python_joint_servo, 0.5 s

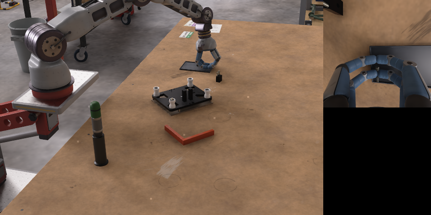R joints -53 68 54 -12 57 -118, 787 572 5, 16 -9 -98, -99 3 -16, 0, tips 18 -7 130, 18 5 130, -18 8 130, -18 -7 130. Torso joints 380. Base. Camera 1272 -1524 928, -29 84 -46, 95 31 -4
arm.servo_j([-0.917, 1.189, 0.947, -0.216, 0.993, -2.068])
arm.gripper.move(0.000)
arm.move_thumb(0.018, -0.007, 0.130)
arm.move_index(0.018, 0.005, 0.130)
arm.move_middle(-0.018, 0.008, 0.130)
arm.move_ring(-0.018, -0.007, 0.130)
torso.move(0.380)
base.move(0.000, 0.000, 0.000)

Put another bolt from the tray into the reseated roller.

arm.servo_j([-0.919, 1.175, 0.955, -0.216, 1.000, -2.068])
arm.move_thumb(0.018, -0.002, 0.126)
arm.move_index(0.018, -0.003, 0.125)
arm.move_middle(-0.018, -0.001, 0.125)
arm.move_ring(-0.018, 0.002, 0.124)
